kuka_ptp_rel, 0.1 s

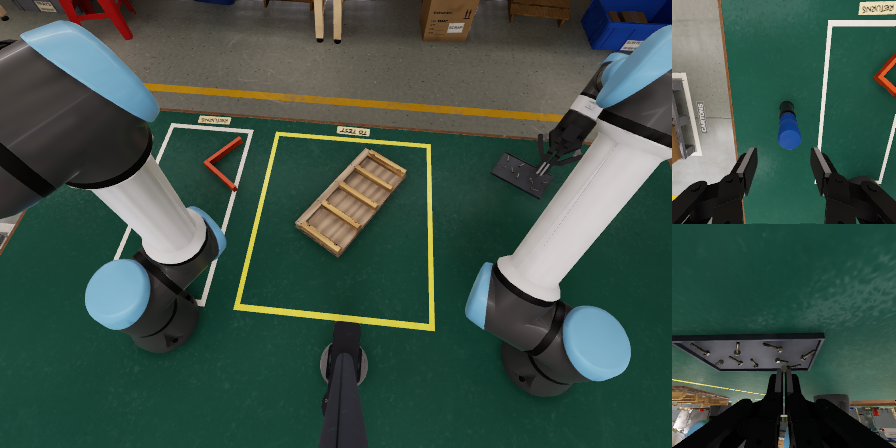R joints -26 35 90 83 85 5, 561 -496 47, -56 36 -75, -55 -84 0, 2. L joints -58 -7 107 100 90 -58, 403 720 274, 0 0 -100, 0 -100 0, 58. Camera -96 7 845, 47 5 -88, 11 -99 0

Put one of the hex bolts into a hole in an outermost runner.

R: PTP_REL {A1 1.31, A2 -2.36, A3 2.66, A4 3.14, A5 -0.49, A6 1.31}
R: GRIP(0.0)
